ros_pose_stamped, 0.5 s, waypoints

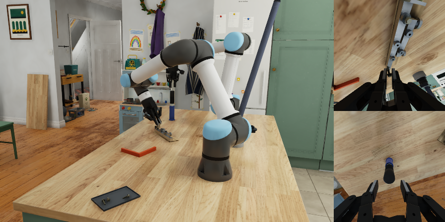R 493 -443 275, 1 0 -100, 35 94 0, 50. L 460 10 105, -53 13 -84, -58 -77 25, 10. Camera -58 1540 522, 28 -94 -21, -96 -29 1
right_pose: {position: {x: 0.4935, y: -0.4430, z: 0.2748}, orientation: {x: 0.177, y: 0.984, z: -0.001, w: 0.003}}
right_gripper: {position: 0.0504}
left_pose: {position: {x: 0.4597, y: 0.0098, z: 0.1050}, orientation: {x: 0.898, y: -0.336, z: -0.283, w: 0.034}}
left_gripper: {position: 0.0101}

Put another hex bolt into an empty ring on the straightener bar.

right_pose: {position: {x: 0.4934, y: -0.4432, z: 0.2748}, orientation: {x: 0.177, y: 0.984, z: 0.001, w: 0.003}}
left_pose: {position: {x: 0.4675, y: -0.0402, z: 0.0835}, orientation: {x: 0.890, y: -0.350, z: -0.293, w: 0.008}}
left_gripper: {position: 0.0056}
